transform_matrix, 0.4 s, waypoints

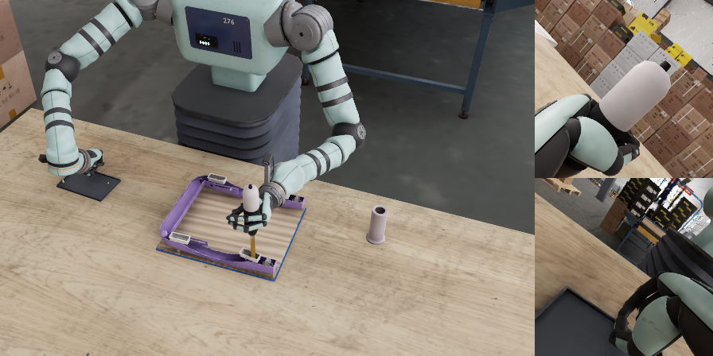R 401 -261 17, -21 -15 -97, -97 14 19, 0, tips 14 34 90, 16 45 91, 6 38 53. L 593 255 186, 71 -71 1, -71 -71 4, 0, tips 13 -32 102, 17 -37 103, 3 -36 101. Base. Camera 1477 688 1132, -71 -28 -64, -37 93 1
right matrix: -0.106 -0.971 -0.212 0.401 -0.979 0.139 -0.146 -0.261 0.171 0.193 -0.966 0.017; gripper: 0.000; thumb: 0.014 0.034 0.090; index: 0.016 0.045 0.091; middle: 0.006 0.038 0.053
left matrix: 0.016 -0.705 0.709 0.593 0.033 -0.708 -0.705 0.255 0.999 0.035 0.012 0.186; gripper: 0.000; thumb: 0.013 -0.032 0.102; index: 0.017 -0.037 0.103; middle: 0.003 -0.036 0.101
base: 0.000 0.000 0.000

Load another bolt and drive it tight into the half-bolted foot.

right matrix: -0.305 -0.941 -0.146 0.416 -0.947 0.316 -0.061 -0.229 0.104 0.119 -0.987 0.030; thumb: 0.016 0.045 0.084; index: 0.019 0.034 0.084
left matrix: 0.039 -0.710 0.703 0.595 0.049 -0.702 -0.711 0.246 0.998 0.062 0.007 0.210; thumb: 0.019 -0.049 0.095; index: 0.015 -0.016 0.089; middle: 0.004 -0.035 0.101
